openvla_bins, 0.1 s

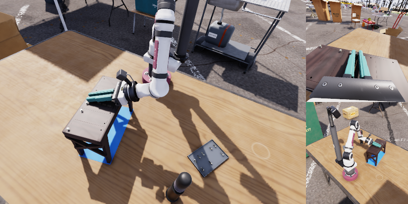R -219 -18 550, -97 11 22, 7 -76 65, 10. Camera 619, 7 -65 -76

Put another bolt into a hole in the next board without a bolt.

128 128 128 128 128 128 32
